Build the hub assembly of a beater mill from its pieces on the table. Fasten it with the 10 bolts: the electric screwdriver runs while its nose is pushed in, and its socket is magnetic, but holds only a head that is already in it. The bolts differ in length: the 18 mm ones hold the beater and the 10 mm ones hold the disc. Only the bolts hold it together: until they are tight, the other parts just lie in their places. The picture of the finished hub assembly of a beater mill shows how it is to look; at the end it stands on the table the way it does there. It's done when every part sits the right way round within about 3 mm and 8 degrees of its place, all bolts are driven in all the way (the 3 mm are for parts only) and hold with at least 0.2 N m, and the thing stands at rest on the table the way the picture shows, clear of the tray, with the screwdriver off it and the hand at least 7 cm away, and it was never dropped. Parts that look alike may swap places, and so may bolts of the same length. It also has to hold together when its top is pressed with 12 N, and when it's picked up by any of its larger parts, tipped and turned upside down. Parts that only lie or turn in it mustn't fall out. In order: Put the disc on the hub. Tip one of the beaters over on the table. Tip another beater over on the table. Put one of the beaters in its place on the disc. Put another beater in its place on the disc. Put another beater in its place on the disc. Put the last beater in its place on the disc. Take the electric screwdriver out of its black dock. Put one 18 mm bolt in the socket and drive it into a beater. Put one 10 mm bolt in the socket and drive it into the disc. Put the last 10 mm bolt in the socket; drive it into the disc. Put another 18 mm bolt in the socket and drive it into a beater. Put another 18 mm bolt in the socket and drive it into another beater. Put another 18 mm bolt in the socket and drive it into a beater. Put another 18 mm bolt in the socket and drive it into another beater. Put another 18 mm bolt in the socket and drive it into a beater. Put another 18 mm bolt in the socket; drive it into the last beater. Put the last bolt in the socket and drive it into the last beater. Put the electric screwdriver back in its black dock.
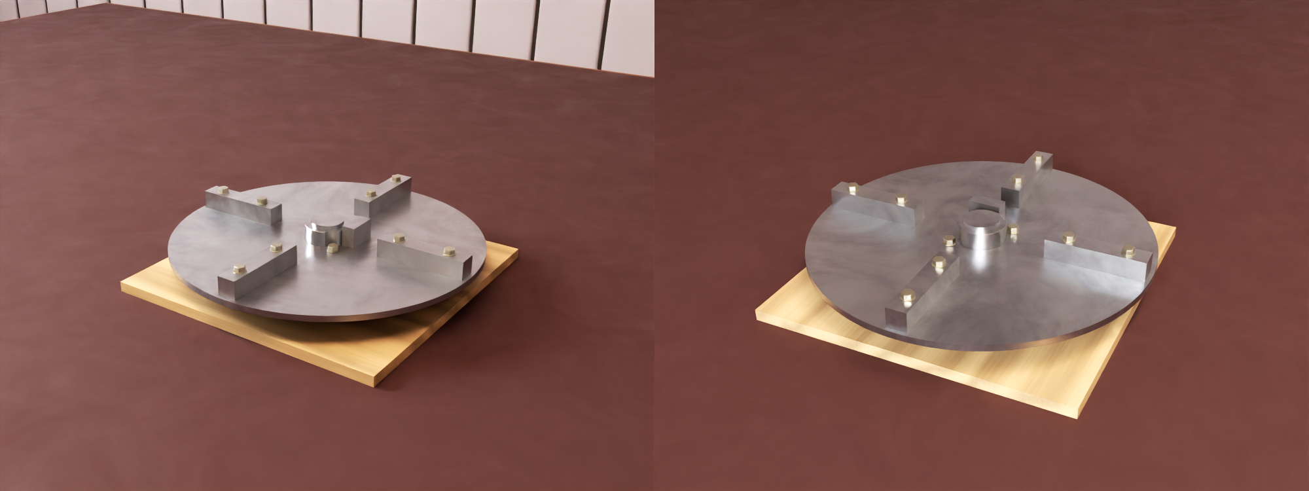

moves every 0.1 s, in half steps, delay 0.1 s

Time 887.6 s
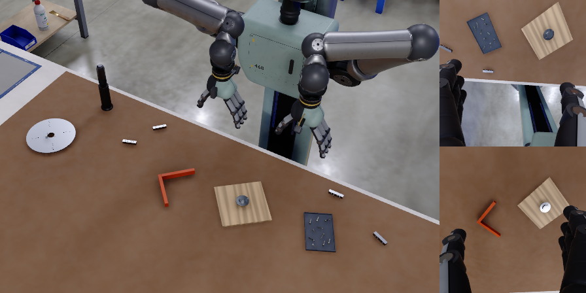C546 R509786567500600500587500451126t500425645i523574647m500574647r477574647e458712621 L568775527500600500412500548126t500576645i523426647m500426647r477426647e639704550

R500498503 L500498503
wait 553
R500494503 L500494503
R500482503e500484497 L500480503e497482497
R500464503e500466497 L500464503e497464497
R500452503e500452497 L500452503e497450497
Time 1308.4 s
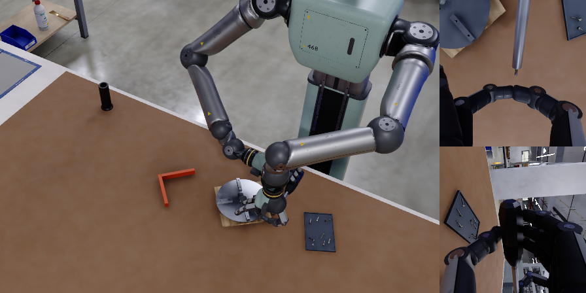C546 R570830535583500444500400501022t500479645i523519646m500519646r477518647e486787639 L546831494500600500586500449000t500508629i523406636m500495630r477406635e616743503

hold
Lr500501500
Lr500498498
Lr500498499
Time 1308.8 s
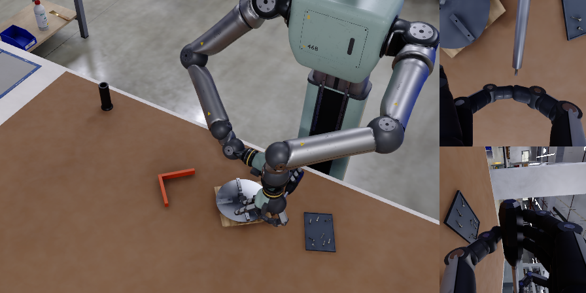C546 R570830535583500444501400501022t500479645i523519646m500519646r477518647e486787639 L546831494500600500586500449000t500508629i523406636m500495630r477405636e616743503

Lr500501500
Lr500502501
hold
hold
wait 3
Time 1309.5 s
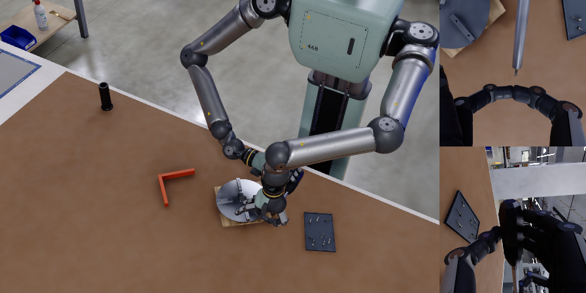C546 R570830535583500444501400501022t500479645i523519646m500519646r477518647e486787639 L546831494500600500586500449000t500508629i523406636m500495630r477406635e616743503

hold
hold
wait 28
Rt500527487
hold
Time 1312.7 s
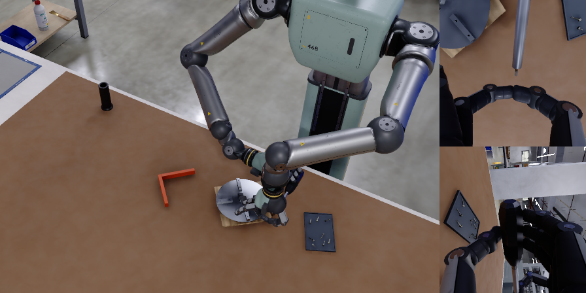C546 R570830535583500444501400501022t500479645i523519646m500519646r477518647e486787639 L546831494500600500586500449000t500508629i523406636m500495630r477406635e616743503

hold
hold
hold
hold
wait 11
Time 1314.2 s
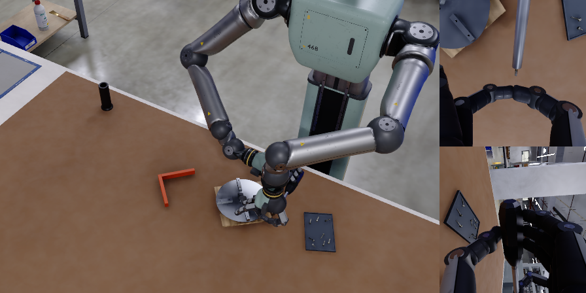C546 R570830535583500444501400501022t500479645i523519646m500519646r477518647e486787639 L546831494500600500586500449000t500508629i523406636m500495630r477406635e616743503

hold
hold
hold
hold
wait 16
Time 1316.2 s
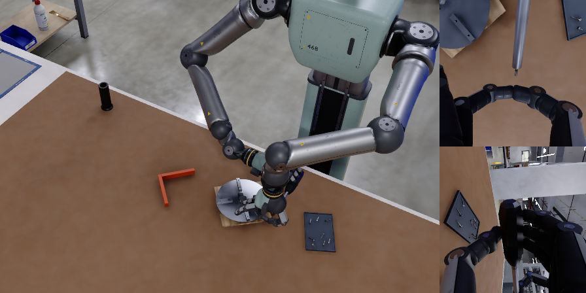C546 R570830535583500444501400501022t500479645i523519646m500519646r477518647e486787639 L546831494500600500586500449000t500508629i523406636m500495630r477406635e616743503

hold
hold
hold
hold
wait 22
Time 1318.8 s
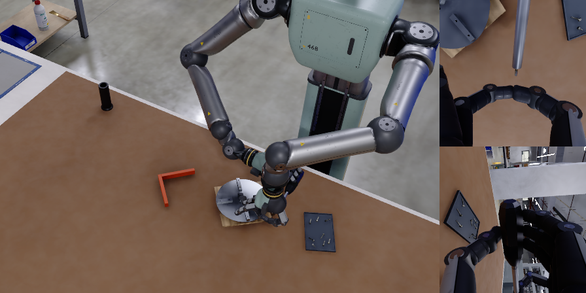C546 R570830535583500444501400501022t500479645i523519646m500519646r477518647e486787639 L546831494500600500586500449000t500508629i523406636m500495630r477406635e616743503

hold
hold
hold
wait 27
R500492503503500497500 L506492497t500501500m500499500r500498499
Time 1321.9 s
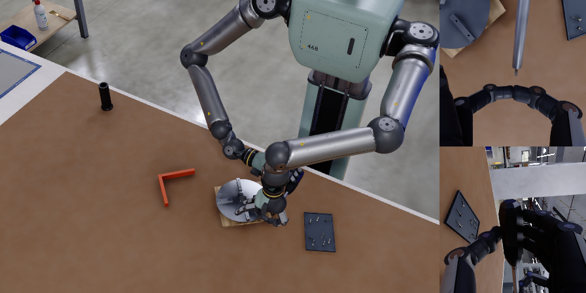C546 R570830535583500444501400501022t500479645i523519646m500519646r477518647e486787639 L546831494500600500586500449000t500508629i523406636m500495630r477406635e616743503

R497486509508500494500 L510486493t500505500m500495500r500495497e504484496
R495476514518500490500 L521476484t500508501i500490492m500492501r500494495e514468488
R489464520527502484500 L533468474t500507500m500492500r500494495e525454482
R481456523533502477500 L552468463e541450478
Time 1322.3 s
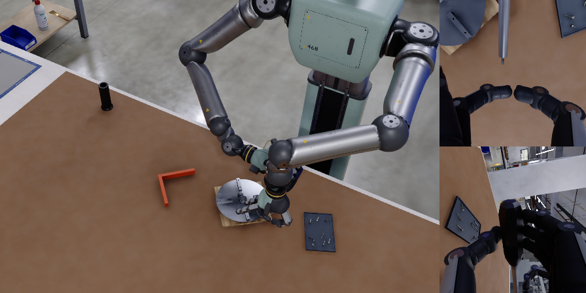C546 R568825538583501444492401488022t500479645i523519646m500519646r477518647e484785644 L550827490500600500586500449007t500513629i523401633m500489630r477401632e620737500

R474452525540502472500 L567474459i500496496m500497500e553450476
R467452523543502469500 L578486456500498500500i500497498r500496496e560454477
R462456519543502469500 L580500460500496500500r500497497e559462482
R459460514542502471500 L573516476501486501500r500497497e553474487
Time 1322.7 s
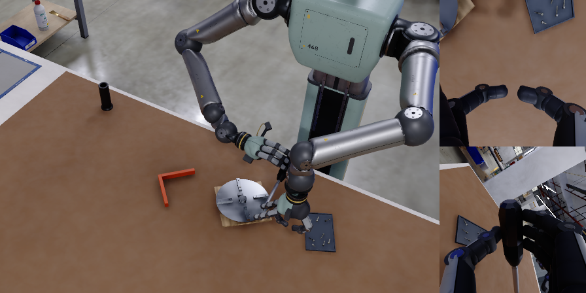C546 R560815543582501443472414458022t500479645i523519646m500519646r477518647e481778652 L565824481500600500587500451011t500515628i523398630m500486630r477400631e633727496

R456460508542502471500e484476523 L565526496501476501500i500499499r500498498e551490490
R452464504543502469500 L560538518500462503500
R452472501543502469500 L556550537500450503500
R448472494542502471500 L549550544502446504500
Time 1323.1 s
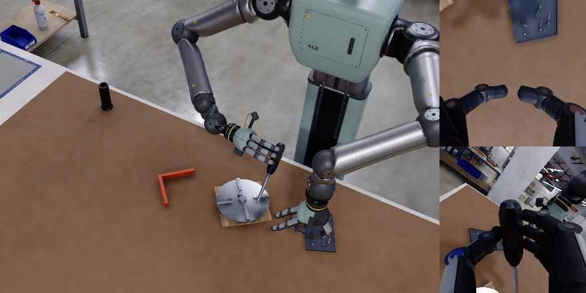C546 R550808543581502442455440434022t500479645i523519646m500519646r477519647e478772656 L578832484498600500597502476012t500515628i523397629m500486630r477400632e646729494

R449484493542502471500 L542556546502452504500
R443490490543502469500 L535558536501460501500
R443496490542502471500 L523554522500474500500
R447502488539502474500 L513554512500486500500
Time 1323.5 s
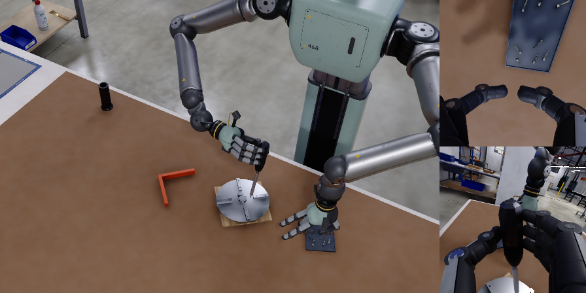C546 R539806541581504442445471422022t500479645i523519646m500519646r477519647e476770657 L585843491496600500600504504012t500515629i523397629m500486630r477400632e652736494

R459510491532502478500 L506552506
R472516495522500485500 L503550503499498501500
R486516497513500493500 L501542501
R496512499507500496500 L499530501
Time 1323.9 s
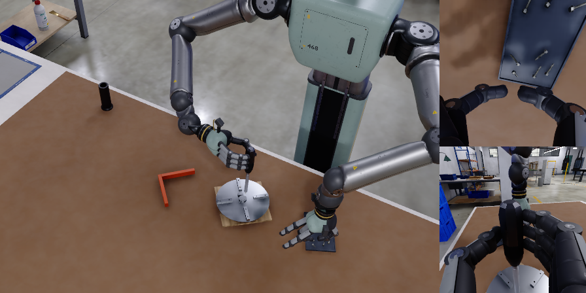C546 R531810539581505442442496418022t500479645i523519646m500519646r477519647e476771655 L585855492496600499600504508012t500515629i523397629m500486630r477400632e651745495

R500508503 L501518501
R503504503 L501508501
L503502500
hold
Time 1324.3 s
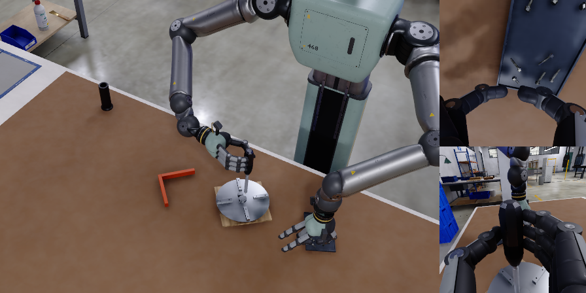C546 R530811539582505442442498418022t500479645i523519646m500519646r477519647e477771654 L585858492496600499600504508012t500515629i523397629m500486630r477400632e651747496

hold
hold
hold
hold
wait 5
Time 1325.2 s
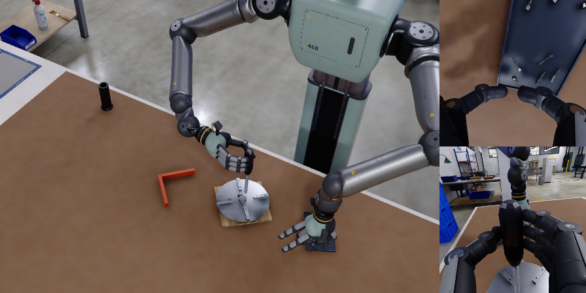C546 R530811539581505442442498418022t500479645i523519646m500519646r477519647e477771654 L585858492496600499600504508012t500515629i523397629m500486630r477400632e651747496

hold
hold
hold
hold
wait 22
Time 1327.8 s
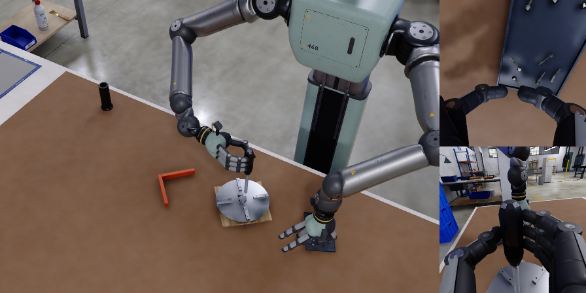C546 R530811539581505442442498418022t500479645i523519646m500519646r477519647e477771654 L585858492496600499600504508012t500515629i523397629m500486630r477400632e651747496

hold
hold
hold
hold
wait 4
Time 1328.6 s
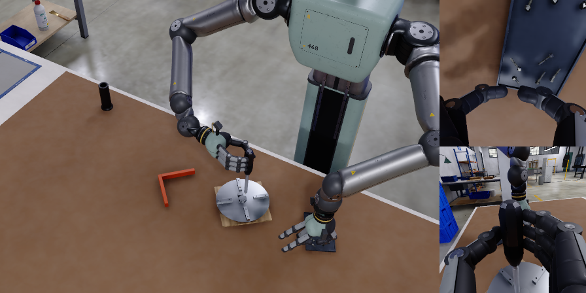C546 R530811539581505442442498418022t500479645i523519646m500519646r477519647e477771654 L585858492496600499600504508012t500515629i523397629m500486630r477400632e651747496

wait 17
Rt500527488
hold
hold
hold
hold
hold
hold
hold
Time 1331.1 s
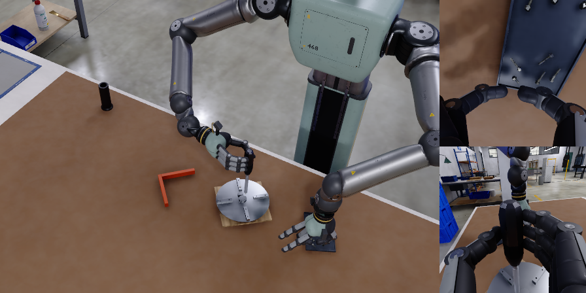C546 R530811539581505442442498418022t500479645i523519646m500519646r477519647e477771654 L585858492496600499600504508012t500515629i523397629m500486630r477400632e651747496

hold
hold
hold
hold
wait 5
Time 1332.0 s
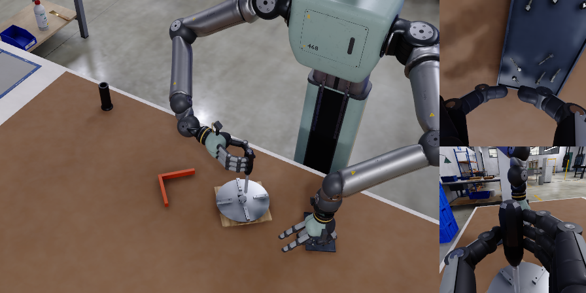C546 R530811539581505442442498418022t500479645i523519646m500519646r477519647e477771654 L585858492496600499600504508012t500515629i523397629m500486630r477400632e651747496

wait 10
Rr500485495
hold
hold
hold
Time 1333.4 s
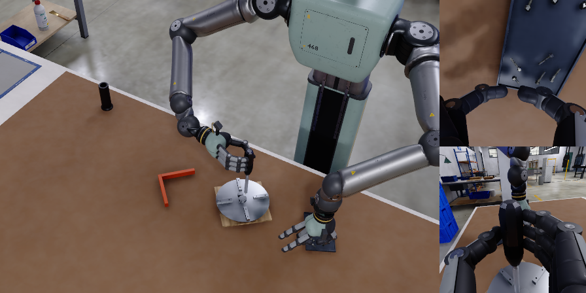C546 R530811539581505442442498418022t500479645i523519646m500519646r477519647e477771654 L585858492496600499600504508012t500515629i523397629m500486630r477400632e651747496

hold
hold
hold
hold
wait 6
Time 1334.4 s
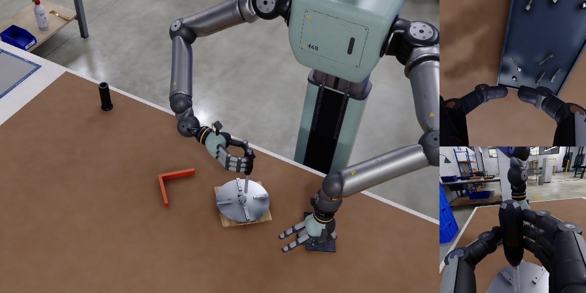C546 R530811539581505442442498418022t500479645i523519646m500519646r477519647e477771654 L585858492496600499600504508012t500515629i523397629m500486630r477400632e651747496

hold
hold
hold
hold
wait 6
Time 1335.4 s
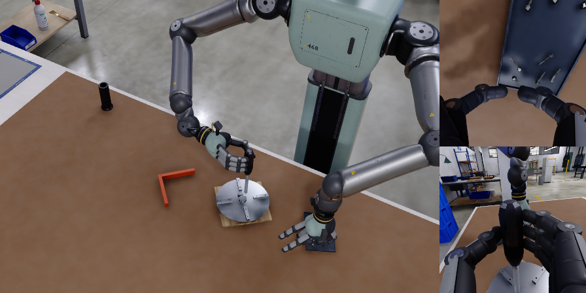C546 R530811539581505442442498418022t500479645i523519646m500519646r477519647e477771654 L585858492496600499600504508012t500515629i523397629m500486630r477400632e651747496

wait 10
R501498501
R503502503
R503506503
R503506503
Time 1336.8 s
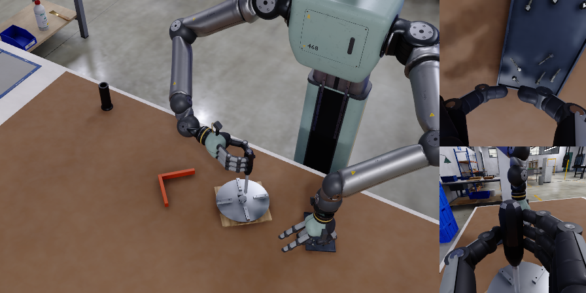C546 R530812539581505442442498418022t500479645i523519646m500519646r477519647e477771654 L585858492496600499600504508012t500515629i523397629m500486630r477400632e651747496

R503506503
R503508503
R503508503
R503508500
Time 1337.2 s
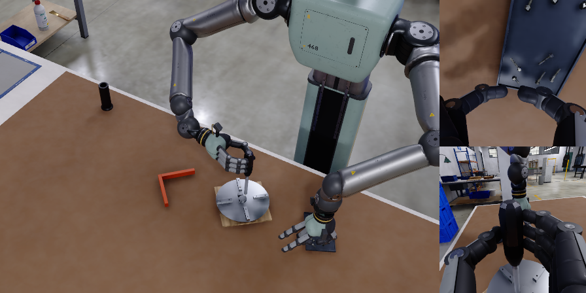C546 R530814540581505442442498418022t500479645i523519646m500519646r477519647e477772654 L585858492496600499600504508012t500515629i523397629m500486630r477400632e651747496

R503508500
R501508501
R501508501
R501508501
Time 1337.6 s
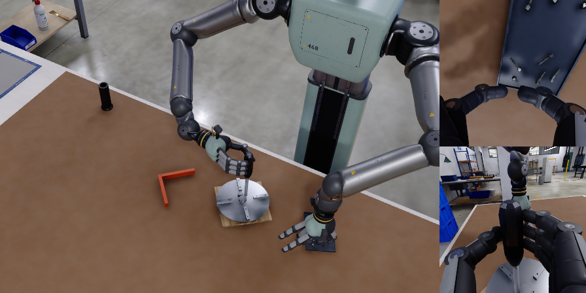C546 R531816540581505442442498418022t500479645i523519646m500519646r477519647e478773653 L585858492496600499600504508012t500515629i523397629m500486630r477400632e651747496

R503510503r500485494
hold
R501508501
hold
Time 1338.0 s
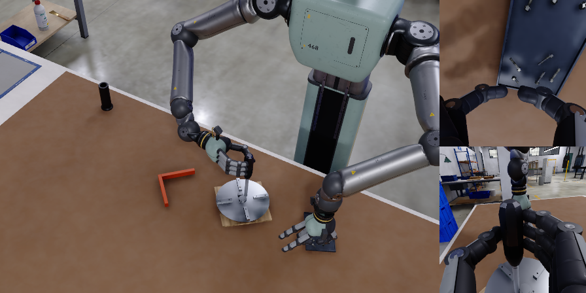C546 R531817540582504442442498418022t500479645i523519646m500519646r477519647e478774653 L585858492496600499600504508012t500515629i523397629m500486630r477400632e651747496

hold
hold
R503508503
hold
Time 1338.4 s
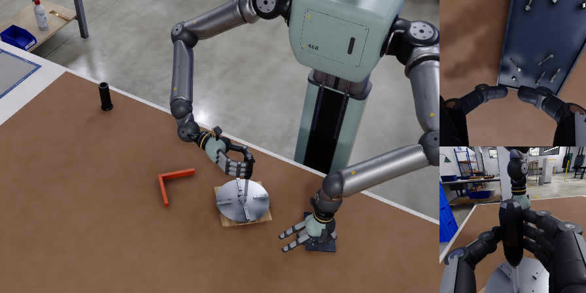C546 R531817539582504442442498418022t500479645i523519646m500519646r477519647e478774652 L585858492496600499600504508012t500515629i523397629m500486630r477400632e651747496

hold
hold
hold
R502508504
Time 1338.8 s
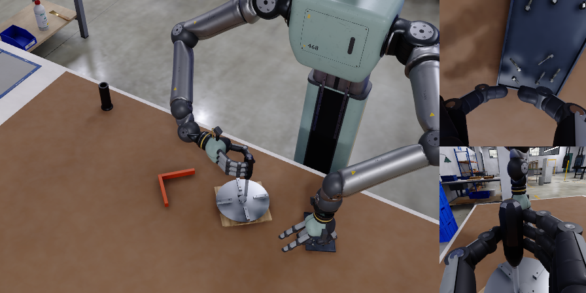C546 R531817539582504442442498418022t500479645i523519646m500519646r477519647e478774652 L585858492496600499600504508012t500515629i523397629m500486630r477400632e651747496

hold
hold
hold
hold
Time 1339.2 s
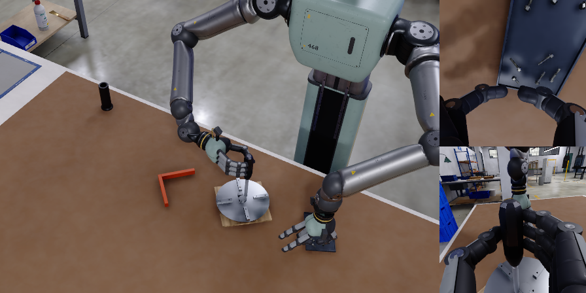C546 R531818540582504442442497418022t500479645i523519646m500519646r477519647e478774652 L585858492496600499600504508012t500515629i523397629m500486630r477400632e651747496

hold
hold
Rm500487495
Re540556508
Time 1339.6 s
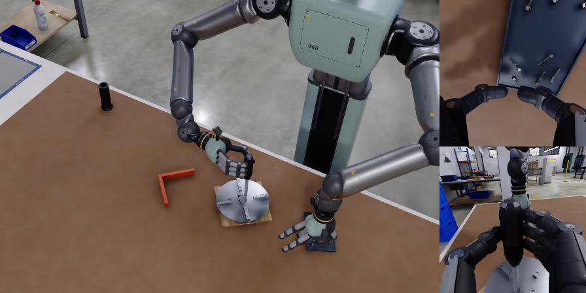C546 R531818540582504442442498418022t500479645i523519646m500519646r477519647e478774652 L585858492496600499600504508012t500515629i523397629m500486630r477400632e651747496

hold
R502508504r500485495
R500506503
R500508503
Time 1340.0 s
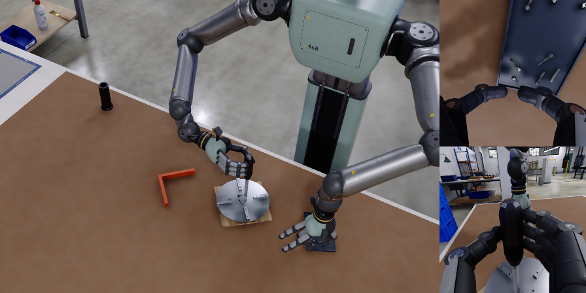C546 R531818540582504442442497418022t500479645i523519646m500519646r477519647e483781653 L585858492496600499600504508012t500515629i523397629m500486630r477400632e651747495

hold
R503508503
R503508503
hold
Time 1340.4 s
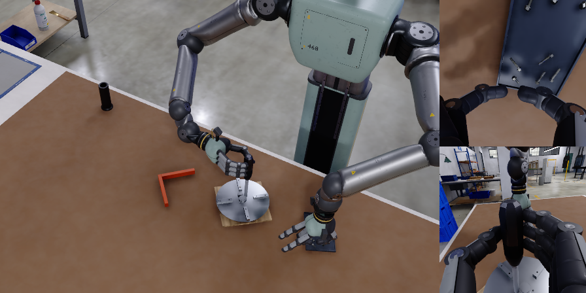C546 R531818539582504442442498418022t500479645i523519646m500519646r477519647e483781653 L585858492496600499600504508012t500515629i523397629m500486630r477400632e651747496

hold
R502508504
R500508503t500525489m500485494r500483493
Rt500524490i500482493m500484494r500482493
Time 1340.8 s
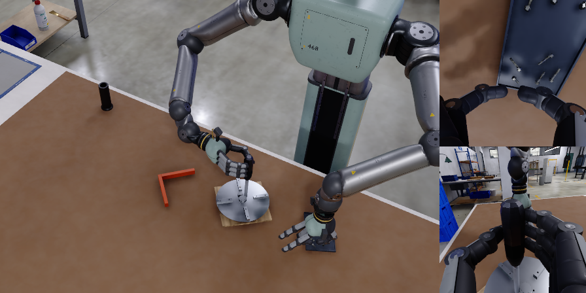C546 R531818540582504443443498418022t500481644i523521647m500521647r477520648e483781653 L585858492496600499600504508012t500515629i523397629m500486630r477400632e651747496

Rm500485495r500483494
hold
R503508503t500526488i500484494r500484494
hold
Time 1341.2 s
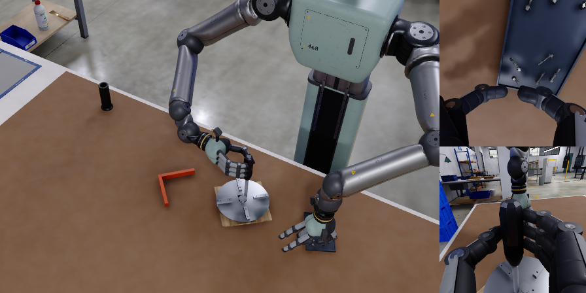C546 R531818539582504442442497418022t500479645i523520646m500519646r477519647e483781653 L585858492496600499600504508012t500515629i523397629m500486630r477400632e651747496

R502508504
hold
L501500501500498500500
L501502501500494500500t500499500i500503502m500502499r500498498
L504508501500488500500i500505504r500500499
L506512500500480500500i500505504r500501500
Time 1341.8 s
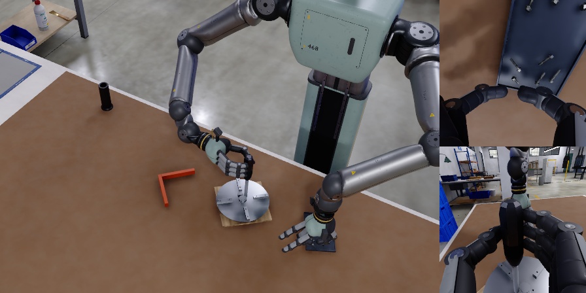C546 R531818539582504442442497418022t500479645i523520646m500519646r477519647e483781653 L585858492496600499599504511011t500515628i523399630m500487630r477401632e651748496

L506516500500480500500
L504516501500488500500t500499500i500503503
L503512503500494500500r500497497
L501506501i500502502
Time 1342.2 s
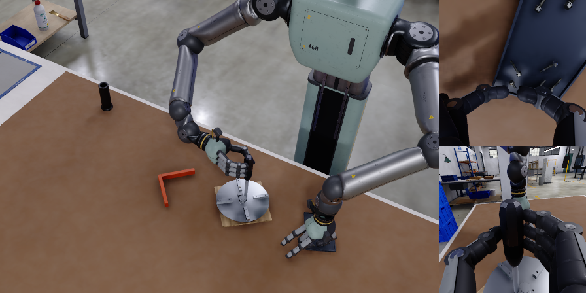C546 R531818539582504442442497418022t500479645i523520646m500519646r477519647e483781653 L586862492497600499598504522009t500514628i523403633m500488630r477406636e651750496

L501504501i500501501m500501500
Li500500499
Li500499499
Lt500500501i500493494m500500501r500495496
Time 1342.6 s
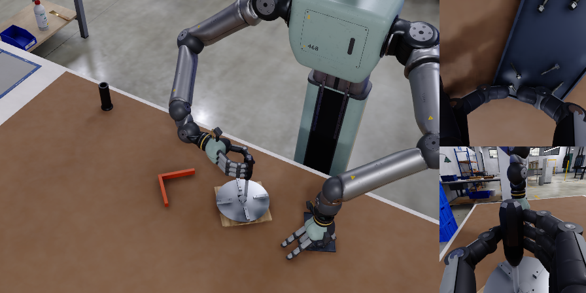C546 R531818540582504442442497418022t500479645i523520646m500519646r477519647e483781653 L586863492497600499597504523008t500514628i523404635m500489629r477406637e651751496

hold
Le517538511
hold
R503508503 Lr500496497
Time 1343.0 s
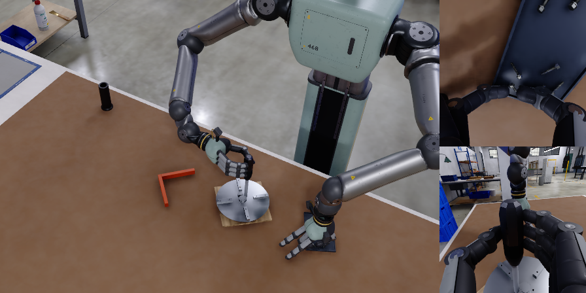C546 R531818540582504442442497418022t500479645i523520646m500519646r477519647e483781653 L586863492497600499597504523008t500514629i523398630m500488630r477404635e652754497

L501500499t500498500m500503500r500493494
Lt500496500m500505500
Lr500496496
Lt500496500m500505500
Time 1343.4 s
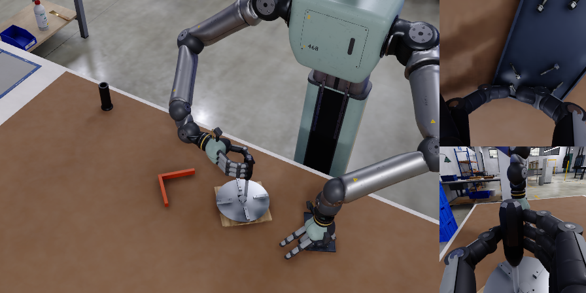C546 R531818539582504442442497418022t500479645i523520646m500519646r477519647e483781653 L586863492497600499597504523002t500511628i523397629m500491630r477398630e653756498

Rm500487496 L501494501t500497501m500504500
L501500501t500497501
Lt500500499m500502499
Lt500498498i500502502m500506497r500503503
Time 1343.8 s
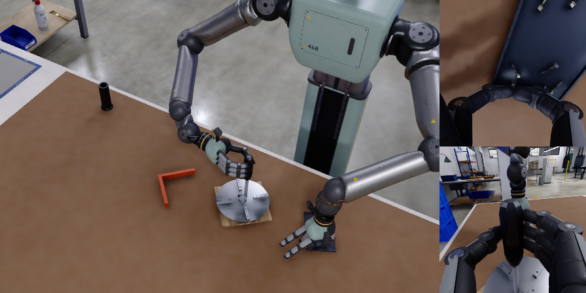C546 R531818539582504442442497418022t500479645i523520646m500519646r477519647e483781653 L586863492496600499597504523000t500509629i523397629m500494631r477398629e653755498

Li500505505r500506505
L501502501i500507506
Li500507506r500506505
L501502501i500506505r500506505
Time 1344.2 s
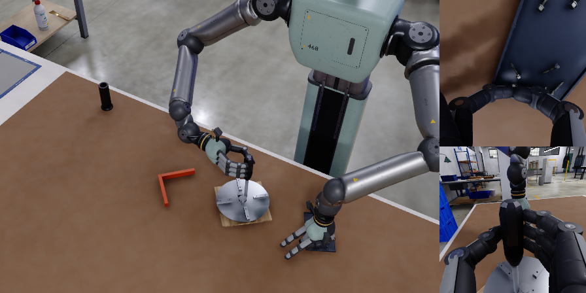C546 R531818539582504442442497418022t500479645i523520646m500519646r477519647e483781653 L586863492497600499597504523000t500509629i523401633m500494631r477402633e653756498

Li500504503r500507505
Lr500507505e515544517
Lr500504503
Li500501501r500504503
